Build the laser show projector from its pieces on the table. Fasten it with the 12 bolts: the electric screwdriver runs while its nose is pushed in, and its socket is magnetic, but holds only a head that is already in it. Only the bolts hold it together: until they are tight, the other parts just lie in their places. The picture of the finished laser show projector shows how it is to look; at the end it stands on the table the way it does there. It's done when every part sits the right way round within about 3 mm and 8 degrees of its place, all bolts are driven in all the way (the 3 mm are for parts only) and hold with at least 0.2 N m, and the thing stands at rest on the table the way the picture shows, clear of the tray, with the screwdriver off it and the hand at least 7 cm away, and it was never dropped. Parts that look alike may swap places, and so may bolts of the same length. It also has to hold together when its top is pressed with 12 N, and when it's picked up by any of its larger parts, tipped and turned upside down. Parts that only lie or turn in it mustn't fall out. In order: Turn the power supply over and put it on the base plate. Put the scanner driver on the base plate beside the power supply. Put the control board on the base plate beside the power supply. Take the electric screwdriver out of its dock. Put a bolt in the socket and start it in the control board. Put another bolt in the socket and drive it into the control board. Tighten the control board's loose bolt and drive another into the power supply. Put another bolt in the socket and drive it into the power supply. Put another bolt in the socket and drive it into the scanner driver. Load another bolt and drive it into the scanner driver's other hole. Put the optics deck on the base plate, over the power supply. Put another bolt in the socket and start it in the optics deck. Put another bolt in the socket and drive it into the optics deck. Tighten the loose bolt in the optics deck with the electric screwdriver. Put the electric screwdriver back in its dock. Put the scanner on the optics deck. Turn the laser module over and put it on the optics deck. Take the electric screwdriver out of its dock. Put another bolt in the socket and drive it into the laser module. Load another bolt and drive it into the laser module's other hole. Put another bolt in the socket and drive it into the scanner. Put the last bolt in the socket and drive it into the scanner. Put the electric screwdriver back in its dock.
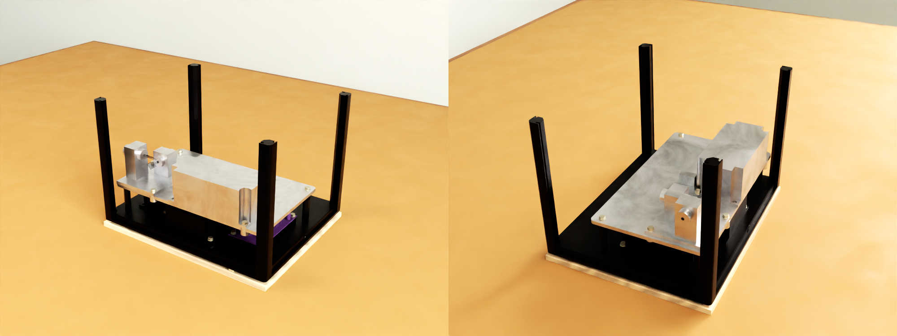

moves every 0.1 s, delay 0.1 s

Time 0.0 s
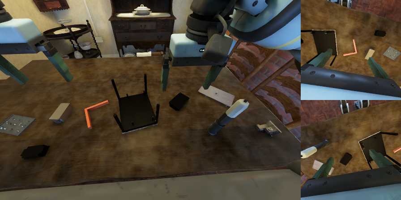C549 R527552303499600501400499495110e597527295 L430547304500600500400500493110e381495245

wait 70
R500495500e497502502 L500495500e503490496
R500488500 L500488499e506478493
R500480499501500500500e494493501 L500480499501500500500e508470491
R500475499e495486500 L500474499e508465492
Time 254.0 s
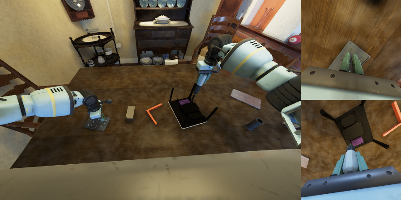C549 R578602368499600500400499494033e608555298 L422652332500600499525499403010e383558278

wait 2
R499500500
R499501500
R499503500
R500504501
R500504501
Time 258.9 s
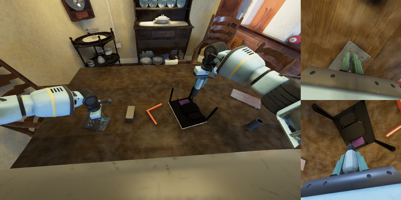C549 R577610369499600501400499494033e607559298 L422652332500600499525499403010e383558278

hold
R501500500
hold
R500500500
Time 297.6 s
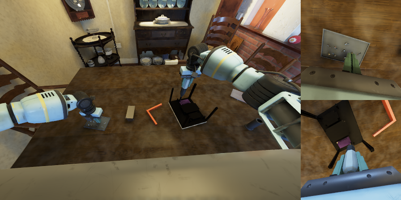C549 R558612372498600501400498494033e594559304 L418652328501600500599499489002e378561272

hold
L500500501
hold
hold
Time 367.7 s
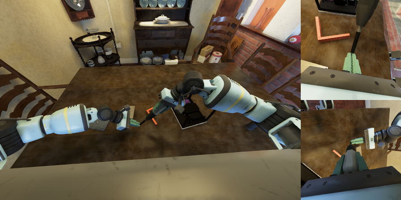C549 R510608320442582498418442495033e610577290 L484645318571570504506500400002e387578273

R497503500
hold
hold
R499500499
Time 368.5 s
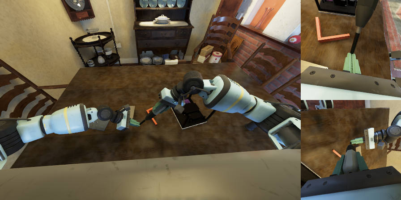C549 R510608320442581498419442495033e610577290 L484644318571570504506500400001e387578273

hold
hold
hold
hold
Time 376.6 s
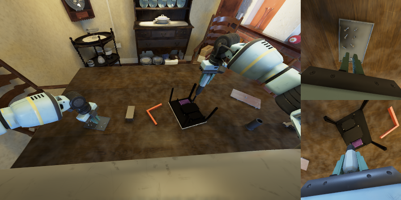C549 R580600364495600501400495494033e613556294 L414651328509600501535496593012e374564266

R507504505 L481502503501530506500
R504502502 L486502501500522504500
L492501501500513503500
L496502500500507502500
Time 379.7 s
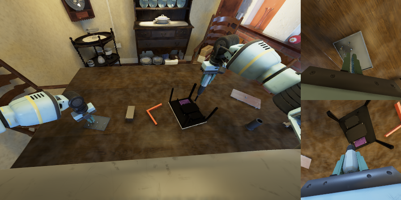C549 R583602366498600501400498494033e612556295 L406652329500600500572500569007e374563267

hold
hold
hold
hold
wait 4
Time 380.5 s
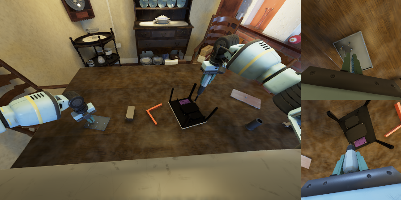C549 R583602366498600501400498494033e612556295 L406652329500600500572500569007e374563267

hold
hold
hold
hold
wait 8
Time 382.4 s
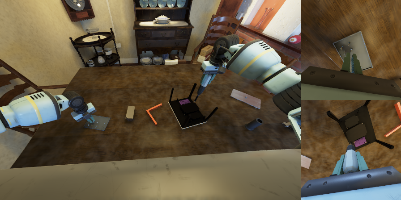C549 R583602366498600501400498494033e612556295 L406652329500600500572500569007e374563267

hold
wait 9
R500499500
R501500500
R501502500
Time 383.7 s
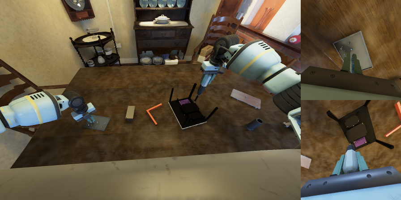C549 R583602366498600501400498494033e612556295 L406652329500600500572500569007e374563267

R501503500
R501504500
R501504500
R500503500
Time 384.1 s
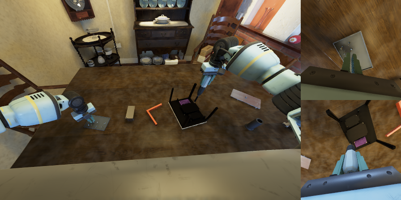C549 R584604367498600501400498494033e612557295 L406652329500600500572500569007e374563267

R499503500
R499504500
R500505500
R500504500
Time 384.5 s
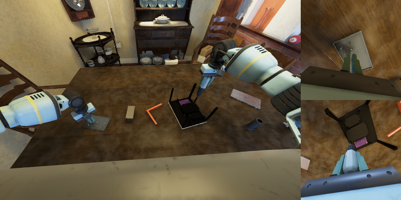C549 R584606367498600501400498494033e612558295 L406652329500600500572500569007e374563267

R500503499
R499502498
R499501498
R500501498
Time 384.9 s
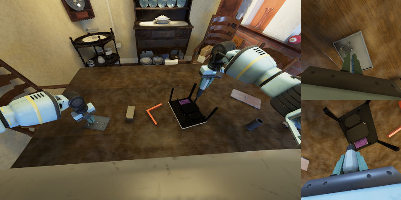C549 R584608366498600501400498494033e612559295 L406652329500600500572500569007e374563267

R500501499
R500502499
R499503500
R500504501
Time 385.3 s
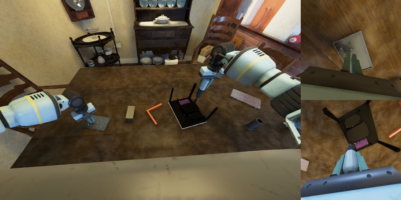C549 R584610366498600501400498494033e612559294 L406652329500600500572500569007e374563267

R499505501
R499504500
R500498500
R500498500
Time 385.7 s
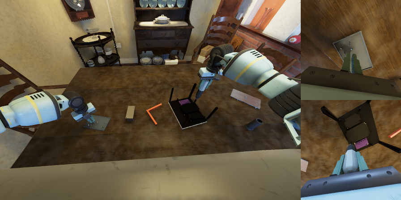C549 R584611366498600501400498494033e612560295 L406652329500600500572500569007e374563267

hold
hold
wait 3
R499500500501500500500
R499503500
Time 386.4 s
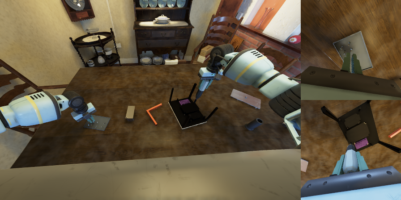C549 R584611366498600501400498494033e612560294 L406652329500600500572500569007e374563267

R500506500
R500507501
hold
hold
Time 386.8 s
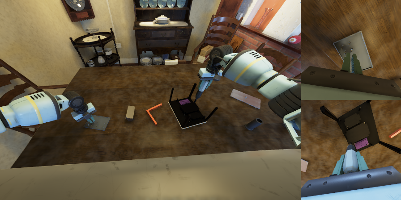C549 R584612366499600501400499494033e612560295 L406652329500600500572500569007e375563267

hold
hold
hold
hold
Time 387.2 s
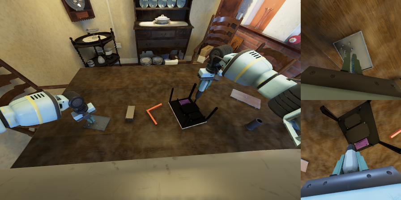C549 R584612366499600501400499494033e612560295 L406652329500600500572500569007e375563267

hold
R500504500
L499502500
R500505501 L499505500
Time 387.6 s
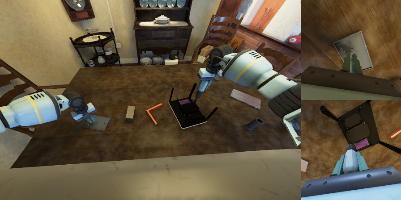C549 R584612366499600501400499494033e612560295 L406652329500600500572500569007e375563267

R500505501 L500509500
L500510501501500500500
L500511500
R500505500 L500510500
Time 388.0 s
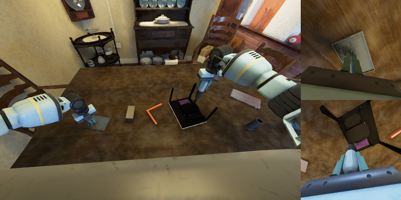C549 R584612366499600501400499494033e612560295 L406656329500600501572500569007e375565267

L501507501
L500505501
R500505501
L500501500
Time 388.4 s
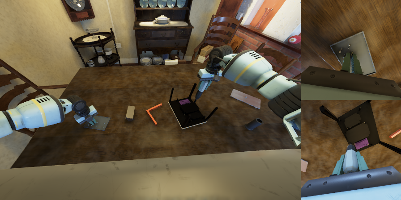C549 R583613366499600501400499494033e612560295 L406659329500600501572499569007e376566268

R500505501 L500501500500500500493
hold
R500506501 L501501501
hold
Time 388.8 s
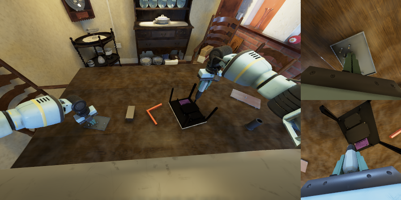C549 R584613366499600501400499494033e612561295 L406659329500600501572499569001e376566268

hold
hold
hold
hold
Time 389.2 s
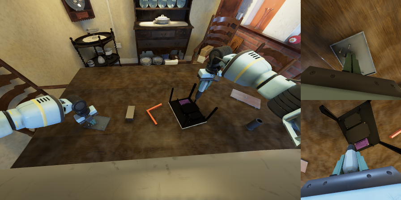C549 R584613366499600501400499494033e612561295 L406659329500600501572500569002e376566268

hold
hold
R500506500 L500498501
L500494501
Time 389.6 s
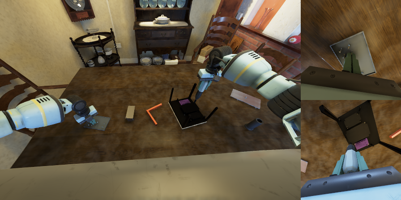C549 R584613366499600501400499494033e612561295 L406659329500600501572499569002e376566268

L500488501
L501485500
L501486501
R500506501 L500490501
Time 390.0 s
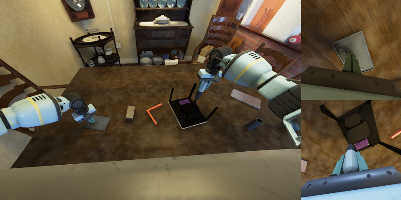C549 R584613366499600501400499494033e612561295 L406654329500600501572499569002e375564267

hold
L500499500
hold
L500500501
hold
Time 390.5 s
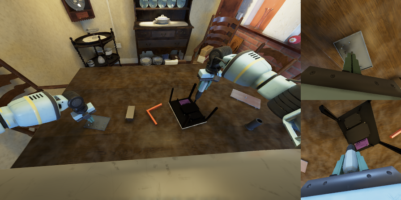C549 R584613366499600501400499494033e612561295 L406652329500600501572499569002e374563266

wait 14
L501500501500499500500
R500505501 L503500500500496499500
R500504501 L507499500500491498500
R500502501 L513498499499484497500
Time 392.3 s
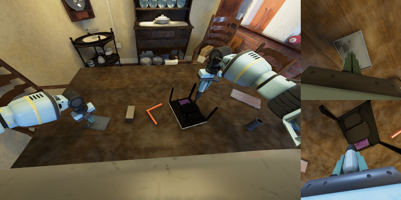C549 R584613366499600501400499494033e612561295 L407651329501600501569499572002e374563266

R501500501 L519497499499477495500e502499503
R501497501 L525497500499469493500
R500493501 L529497502497463492500
R500488501 L532497501495457491500
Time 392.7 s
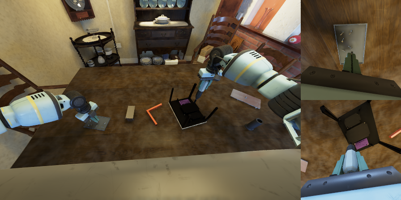C549 R584612366498600501400498494033e612560295 L416650329509600501536496593002e374563267

R500481500 L533496500494453490500
R500479498 L533496498492452489500e504504503
R498478497 L533496498490453489500
R496476498500500501500 L532496499488453489500
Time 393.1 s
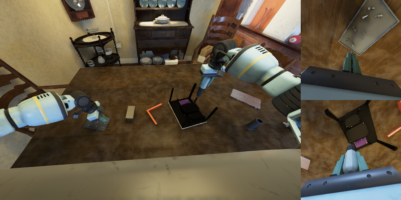C549 R584605366498600502400498494033e613558295 L430648329523597502467506594002e376566268

R492477495499500502500 L531497498486454489500
R487478491499500503500 L530497498485454489500e504505503
R482479488500500505500 L531498497483455489500
R478482484500500507500 L531498495481456489500
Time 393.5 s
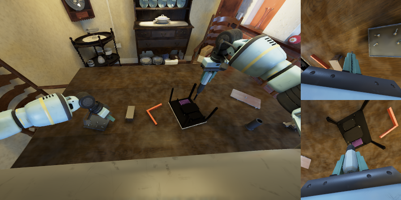C549 R579595363494600501400494494033e613554295 L443647329537593502418531548002e378569269

R474483480499500507500 L531498495480456489500
R471484478499500508500 L530498495478457489500e504506502
R468485477499500509500 L530499495476457489500
R467486477499500509500 L531498494475458489500
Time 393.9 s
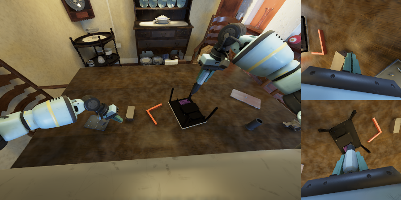C549 R567588354483599501402483494033e616554293 L457646326550586502416549477002e380572270

R467487477499500509500 L533499491474460488500
R468492477499500509500 L533499490473461488500
R468497478499500509500 L532499490472463489500e506507503
R466501478499500509500 L530499490472466490500
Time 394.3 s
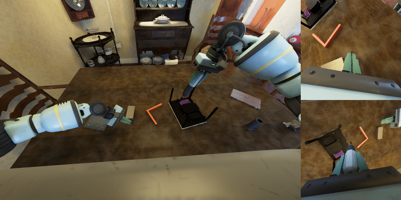C549 R553584344470596500405470495033e617556291 L471645322563578504456539419002e383576271

R466504478500500510500 L526498491474471491500
R466507478500500510500 L521499492479477492500
R467509478499500509500 L516499495484483494500
R468510478499500509500 L511499497489488496500
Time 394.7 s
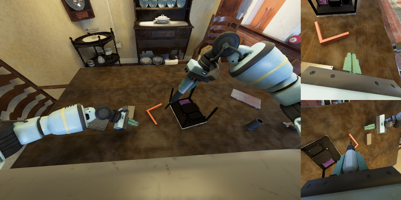C549 R539586335458591499410458495033e618561290 L482644318571571504497509400002e385579272

R468512478499500509500 L507499498493493497500
R469515479499500508500 L503500499497497499500
R470516481499500507500e495513499 L501500500
R474515485500500506500
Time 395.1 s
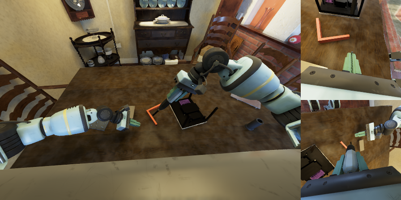C549 R525593326447585498415447496033e616567289 L485644318573569505506500400002e386580272

R479513489500500505500
R484511492
R489508495500500502500
R493505498
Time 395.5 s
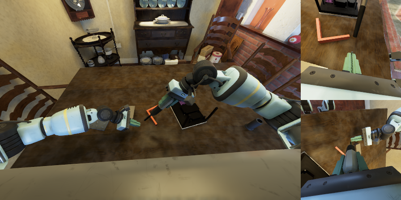C549 R516599321443582498418443496033e614572289 L485644318573569504506500400002e386580272

R497503500
R499501500
hold
hold
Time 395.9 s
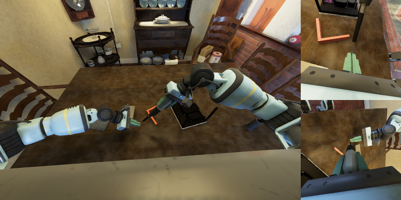C549 R515600321442582498419442496033e613574289 L485644318573569504506500400002e387580272

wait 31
R499500500
R498502500
R496505498
R493508496
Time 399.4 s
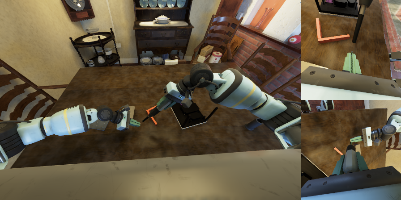C549 R514601321442582498419442496033e613574290 L485644318573569504506500400002e386580272

R492509497
R493509498
R495507499
R496506499 L500499500
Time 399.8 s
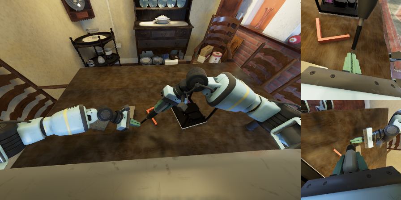C549 R511605320442582498419442496033e611576290 L485644318573569504506500400002e387580272

R497504499
R497503499
R497504500 L501498500
R497504500
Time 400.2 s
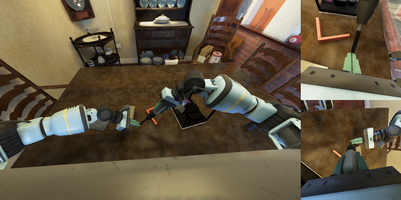C549 R510607320442581498419442496033e610578290 L484645318572569504506500400002e386580272

R497504500
R497504500
hold
hold
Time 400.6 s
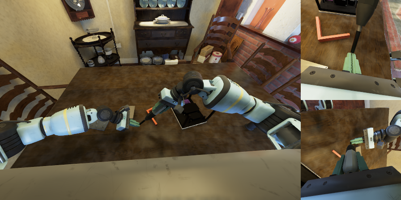C549 R509608320442581498419442496033e609578290 L484645318572570504506500400002e386580272

hold
R500500500
R501498500
R501497499
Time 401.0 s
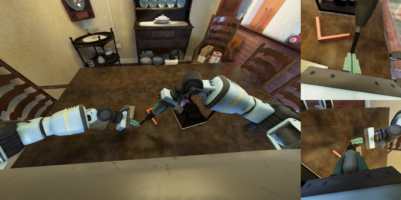C549 R509608320442582498418442496033e609578290 L484645318572570504506500400002e386580272

hold
R500499499
R500499500499499501500
hold
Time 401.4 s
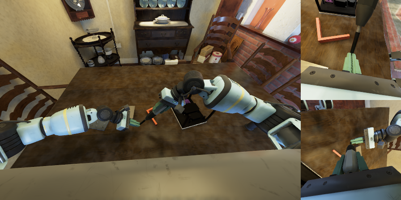C549 R510608320442582499418442496033e610578290 L485644318572569504506500400002e386580272

hold
R499500499
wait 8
R499500499
R498501499
R497502499
R497503500
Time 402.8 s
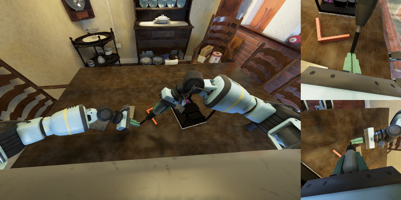C549 R510608320442582498419442496033e610578290 L484644318572569504506500400002e386580272

R496503500
hold
R497502499
R497502499
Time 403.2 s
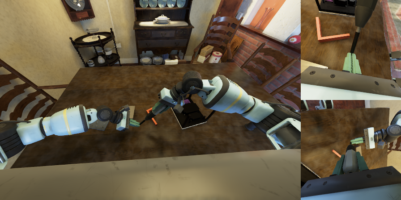C549 R509608320442582498418442496033e609578290 L484645318572569504506500400002e386580272

hold
R498501499
R500499499
R501498499
R501497499
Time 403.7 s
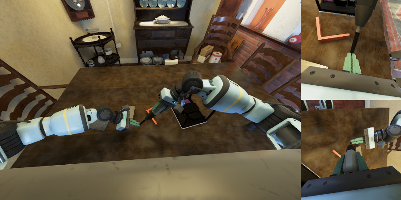C549 R509608320442582498419442496033e609578290 L484645318572569504506500400002e386580272

hold
R499499499
R499499499
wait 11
R500499499
R501497499
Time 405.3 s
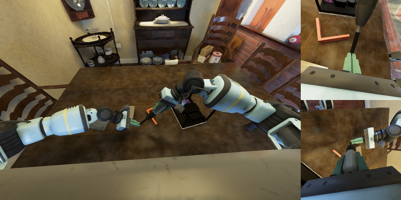C549 R510607320442582498418442496033e609578290 L485644318572569504506500400002e386580272

R503495500
R505492500
R507489500
R507488500
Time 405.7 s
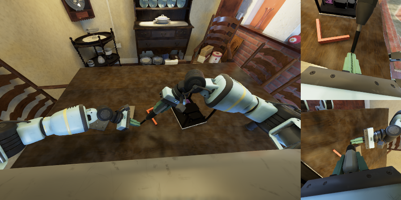C549 R511606320442581497419442496033e610577290 L485644318573569504506500400002e386580272

R507489500 L500501500
R507490500
R506491501
R504494501
